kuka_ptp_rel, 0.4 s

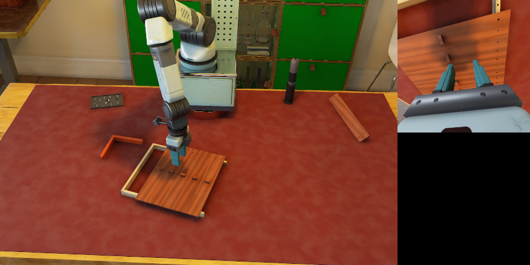R joints 24 50 21 117 -48 22 -36, 416 -79 76, 1 0 -100, -95 32 -1, 44. Camera 1525 58 1129, -77 -4 -64, -5 100 -1

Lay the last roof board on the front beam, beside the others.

PTP_REL {A1 -16.83, A2 -3.24, A3 -5.14, A4 5.44, A5 3.39, A6 -4.96, A7 18.03}
